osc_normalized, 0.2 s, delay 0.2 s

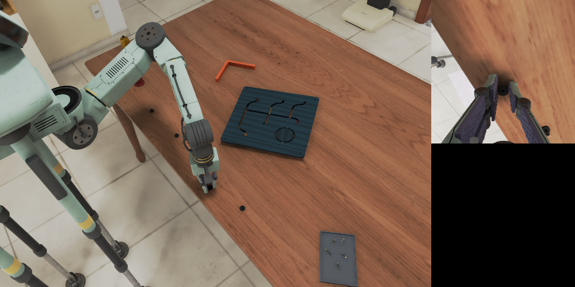R 490 -301 26, 0 0 -100, 90 -44 0, 17. Base. Camera 198 -920 1014, 31 57 -76, 80 -59 -11

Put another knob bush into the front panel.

[0.073, 0.033, 0.125, 0.000, 0.000, 0.000, 1.00, 0.000, 0.000, 0.000]
